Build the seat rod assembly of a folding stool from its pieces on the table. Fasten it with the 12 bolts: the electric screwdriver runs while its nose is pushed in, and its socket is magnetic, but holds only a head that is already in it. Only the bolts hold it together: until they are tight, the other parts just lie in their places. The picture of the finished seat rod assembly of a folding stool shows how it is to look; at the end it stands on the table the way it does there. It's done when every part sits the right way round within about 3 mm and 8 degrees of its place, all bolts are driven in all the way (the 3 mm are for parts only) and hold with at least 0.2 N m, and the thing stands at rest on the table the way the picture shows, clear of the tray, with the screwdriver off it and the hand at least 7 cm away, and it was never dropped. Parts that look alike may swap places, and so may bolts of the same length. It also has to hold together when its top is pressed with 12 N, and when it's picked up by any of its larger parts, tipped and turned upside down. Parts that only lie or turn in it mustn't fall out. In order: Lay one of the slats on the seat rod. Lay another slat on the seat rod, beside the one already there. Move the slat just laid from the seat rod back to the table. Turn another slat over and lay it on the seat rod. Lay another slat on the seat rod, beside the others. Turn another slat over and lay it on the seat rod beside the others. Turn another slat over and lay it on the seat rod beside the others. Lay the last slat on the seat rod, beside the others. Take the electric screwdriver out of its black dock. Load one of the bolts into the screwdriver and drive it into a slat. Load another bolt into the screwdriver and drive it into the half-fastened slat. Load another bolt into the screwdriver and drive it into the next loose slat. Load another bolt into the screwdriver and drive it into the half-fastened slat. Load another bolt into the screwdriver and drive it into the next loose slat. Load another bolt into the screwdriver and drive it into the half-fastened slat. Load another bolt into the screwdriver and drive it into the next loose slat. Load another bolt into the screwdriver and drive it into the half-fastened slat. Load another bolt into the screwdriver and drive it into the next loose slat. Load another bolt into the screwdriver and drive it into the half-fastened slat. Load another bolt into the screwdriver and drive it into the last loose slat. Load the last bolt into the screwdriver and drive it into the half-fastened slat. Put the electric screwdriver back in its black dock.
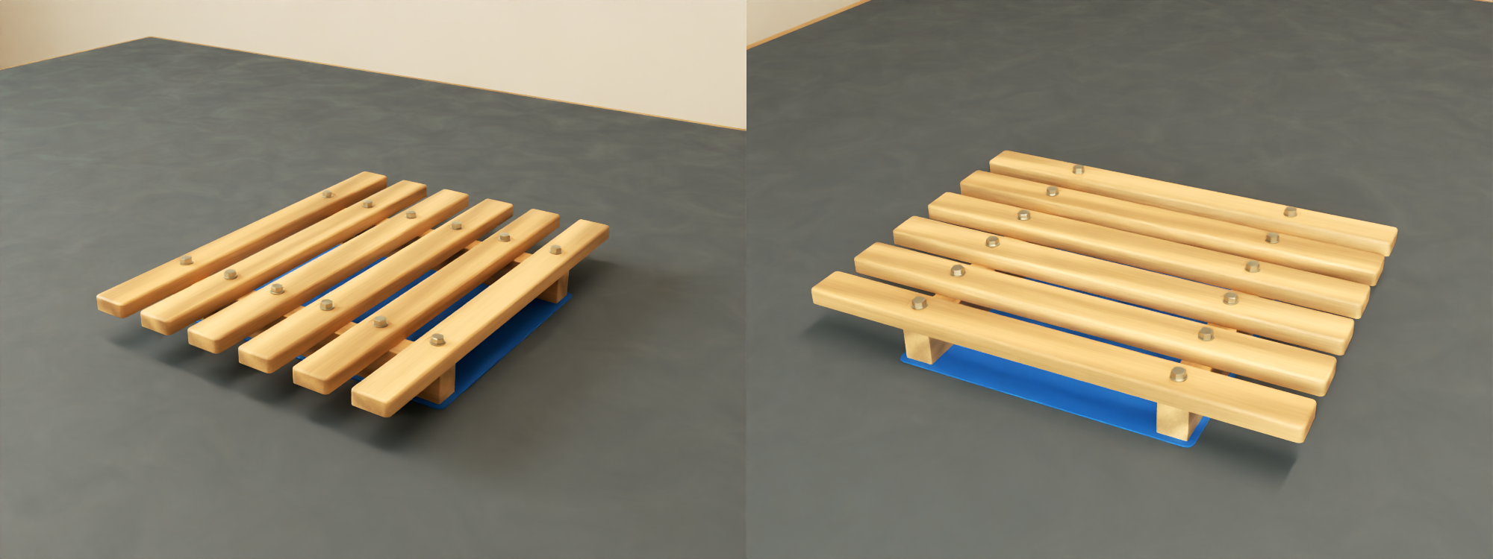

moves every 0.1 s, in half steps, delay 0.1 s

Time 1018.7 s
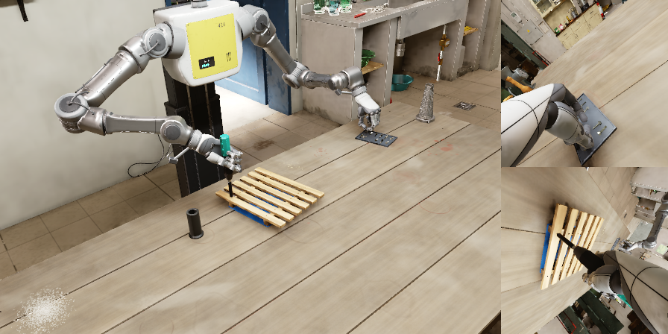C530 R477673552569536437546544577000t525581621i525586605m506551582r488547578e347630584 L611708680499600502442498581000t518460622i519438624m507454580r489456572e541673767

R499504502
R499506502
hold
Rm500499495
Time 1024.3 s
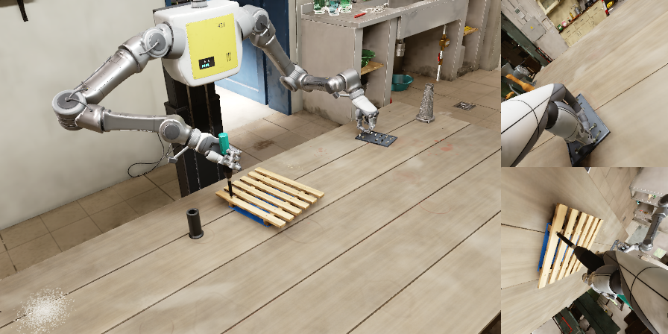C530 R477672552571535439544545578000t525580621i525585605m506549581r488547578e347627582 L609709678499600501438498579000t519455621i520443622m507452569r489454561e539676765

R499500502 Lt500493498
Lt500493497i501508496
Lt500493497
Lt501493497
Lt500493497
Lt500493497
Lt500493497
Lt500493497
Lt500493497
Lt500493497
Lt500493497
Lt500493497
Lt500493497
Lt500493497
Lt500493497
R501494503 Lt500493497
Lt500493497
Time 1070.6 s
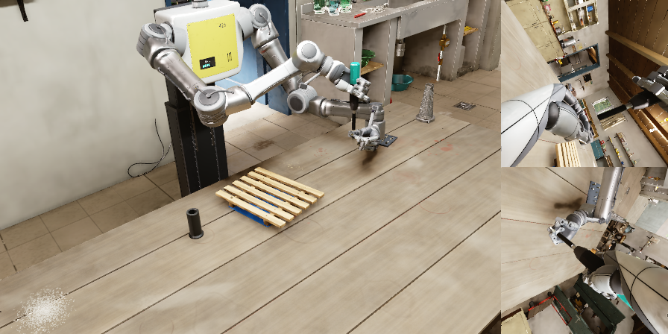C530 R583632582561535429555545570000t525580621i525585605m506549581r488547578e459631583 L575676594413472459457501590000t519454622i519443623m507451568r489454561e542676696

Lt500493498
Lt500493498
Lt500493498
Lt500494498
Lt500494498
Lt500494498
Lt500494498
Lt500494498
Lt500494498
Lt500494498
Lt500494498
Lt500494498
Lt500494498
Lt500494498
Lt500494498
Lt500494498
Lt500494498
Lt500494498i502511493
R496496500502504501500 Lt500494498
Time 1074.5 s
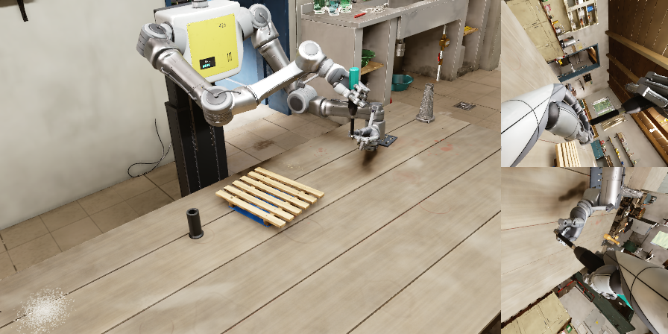C530 R578637580537537415573546551000t525580621i525585605m506549581r488546577e463633588 L575676594413472459457501590000t519455622i520443623m507451568r489454561e542676696

R501494498 L496498502t499493497
R502496501 Lt499493497
R500496504 Lt499493498
R497496505 Lt499493497
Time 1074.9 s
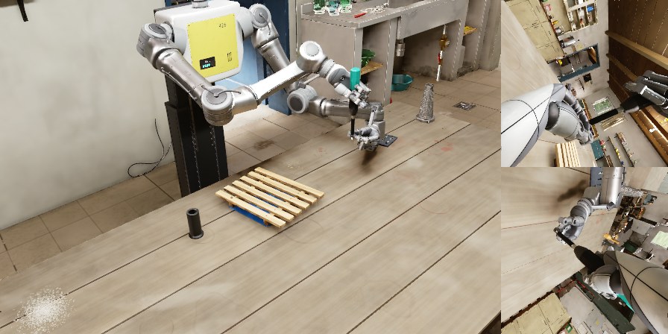C530 R579637579537537415573546551000t525580621i525585605m506549581r488546578e463633588 L575676594413472459457501590000t519455622i520443623m507451568r489454561e542676697

R495494504 Lt499493497
R493496503 Lt499493497
R494496501503496499500 Lt499493497
R497496501503492499500 Lt499493497
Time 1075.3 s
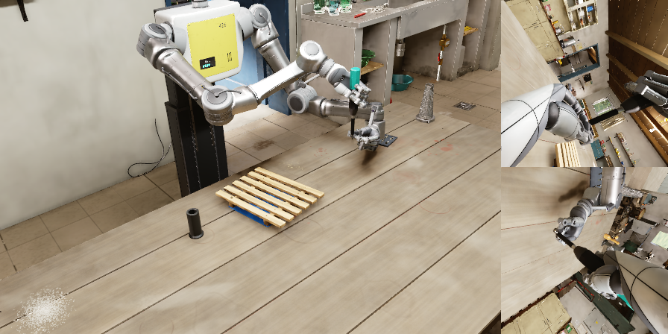C530 R578637580537536415572546551000t525580621i525585605m506549581r488546578e463633588 L575676594413472459457501590000t519455622i520443623m507451568r489454561e542676697

R500496500503490499500 Lt499493497
R501496498500488500500 Lt499493498
R504496498502486501500 Lt499493498
R503496499503488499500 Lt499493498
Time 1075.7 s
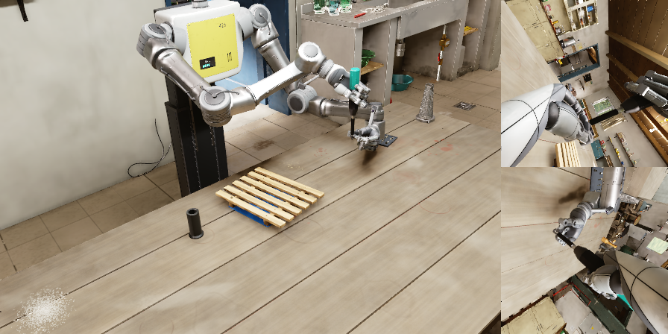C530 R579637580543536417569546556000t525580621i525585605m506549581r488546578e462633586 L575676594413472459457501590000t519455622i520443623m507451568r489454561e542676697

R497496501503502499500 Lt499493497
R490496501502516501500 Lt499493497
R486496503500524500500 Lt499493497
R486496503500528500500 Lt499493497
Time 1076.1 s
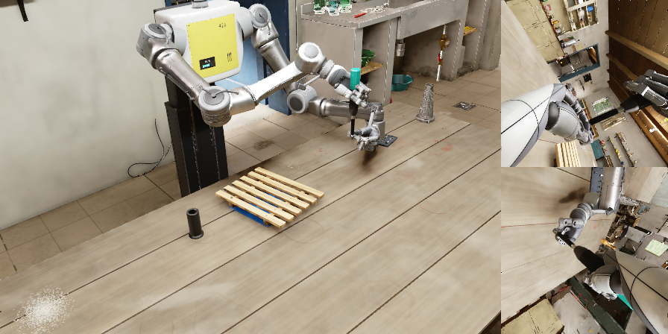C530 R580637580544537418568546557000t525580621i525585605m506549581r488546578e462633587 L575676594413472459457501590000t519455622i520443623m507451568r489454561e542676697

R487496501500526500500 Lt499493497
R489496502500520500500 Lt499493498
R494496501502504501500 Lt499493498
R500496500502492501500 Lt499493498
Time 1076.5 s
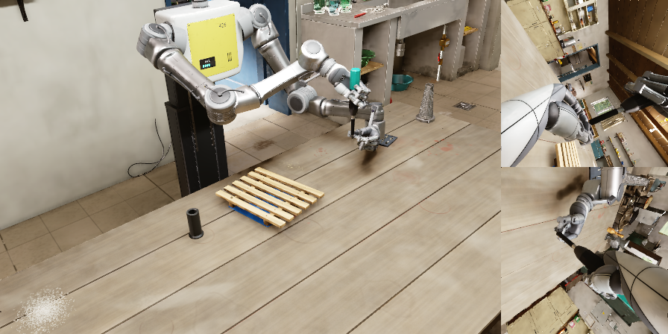C530 R577637579527536411578546543000t525580621i525585605m506549581r488546578e466633591 L575676594413472459457501590000t519455622i520443623m507451568r489454561e542676697

R498496499501492498500 Lt499493497
Lt499493497
Lt499493497
Lt499493498
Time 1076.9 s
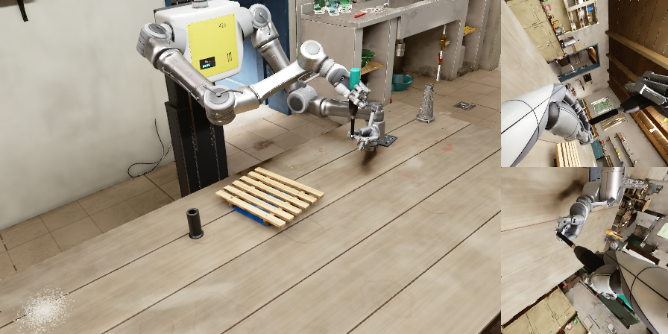C530 R577637579531537412576546546000t525580621i525585605m506549580r488546578e465633590 L575676594413472459457501590000t519455622i520443623m507451568r489454561e542676697

Lt499493498
Lt499493498
Lt499493497
Lt499493497
Lt499493497
Lt499493498
Lt499493498
Lt499493497
Lt499493497
Lt499493497
Lt499493498
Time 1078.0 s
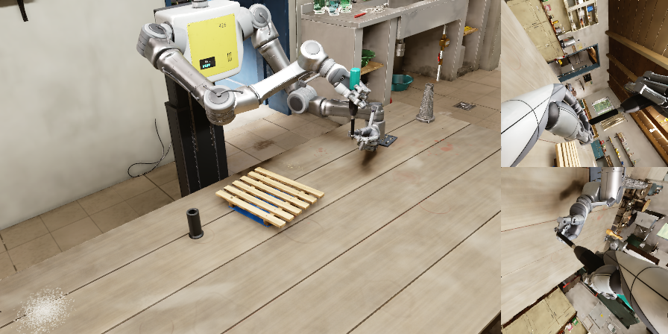C530 R577637579531537412576546546000t525580621i525585605m506549580r488546578e465633590 L575676594413472459457501590000t519455622i520443623m507451568r489454561e542676697

Lt499493498
Lt499493498
Lt499493497
Lt499493497
Lt499493497
Lt499493498
Lt499493498
Lt499493498
Lt499493497
Lt499493497
Lt499493497
Lt499493498
Lt499493498
Lt499493498
Lt498493497
Lt498493497
Lt498493497
Lt498493498
Lt498493498
Lt498493497
Lt498493497
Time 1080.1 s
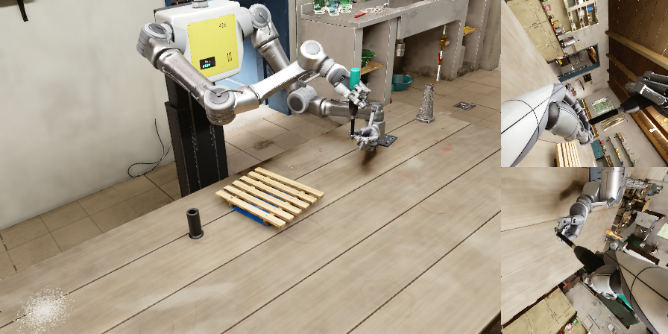C530 R577637579531537412576546546000t525580621i525585605m506549580r488546578e465633590 L575676594413472459457501590000t519455622i520443623m507451568r489454561e542676697

Lt498493497
Lt498493498
Lt498493498
Lt498493498
Lt498493497
Lt498493497
Lt498493497
Lt498493498
Lt498493498
Lt498493498
Lt498493497
Lt498493497
Lt498493497
Lt498493498
Lt498493498
Lt498493497
Lt498493497
Lt498493497
Lt498493498
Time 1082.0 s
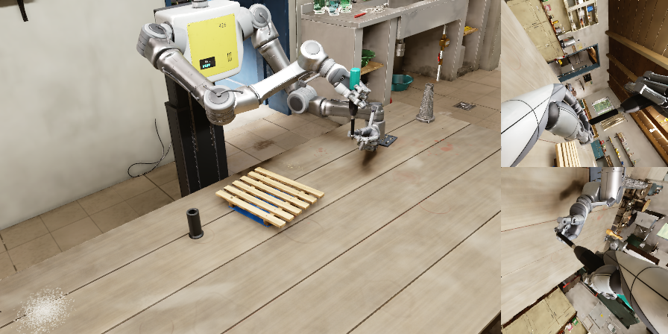C530 R577637579531537412576546546000t525580621i525585605m506549580r488546578e465633590 L575676594413472459457501590000t519455622i520443623m507451568r489454561e542676697

Lt498493498
Lt498493498
Lt498493497
Lt498493497
Lt498493497
Lt498493498
Lt498493498
Lt498493498
Lt498494498
Lt498494498
Lt498494498
Lt498494498
Lt498494498
Lt498494498
Lt498494498
Lt498494498
Lt498494498
Lt498494498
Lt498494498
Lt498494498
Lt497494498
Lt497494498
Lt497494498
Lt497494498
Lt497494498
Lt497494498
Lt497494498
Lt497494498
Lt497494498
Lt497494498
Lt497494498
Lt497494498
Lt497494498
Lt497494498
Lt497494498
Lt497494498
Lt497494498
Lt497494498
Lt497494498
Lt497494498
Lt497494498
Lt497494498
Lt497494498
Lt497494498
Lt497494498
Lt497494498
Lt497494498
Lt497494498
Lt497494498
Lt497494498
Lt497494498
Lt497494498
Lt497494498
L497498501t499497499i501505497
L497500501t500501500i500499500
L497502501
L496502502t500501500i499500500
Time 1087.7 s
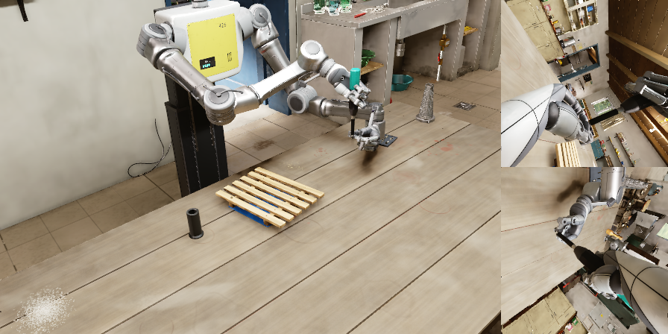C530 R577637579531537412576546546000t525580621i525585605m506549580r488546578e465633590 L575676594413472459457501590000t519455622i520443623m507451568r489454561e542676696

L500500504i499500500
L502502504t500501500i500499500
Lt500504500i500495500
L499498502t499508500i499492500m500500503r500502504
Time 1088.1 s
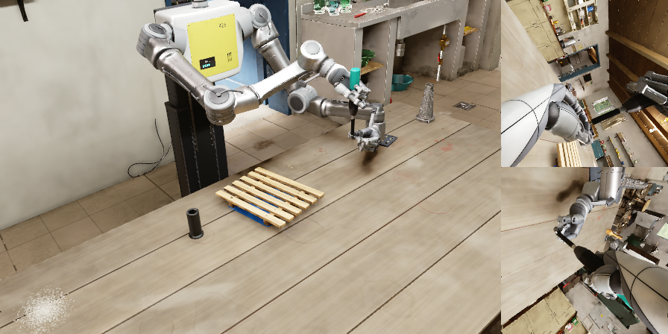C530 R577637579531537412576546546000t525580621i525585605m506549580r488546578e465633590 L576677594413472459457501590000t519456622i519442623m507451568r489454561e542675696

Ri499493498 Lt499508500i499494500m500502507r500501506
Lm500500506r500501506
Lm500500506r500501506
Ri500493498 Lm500500502r500501505
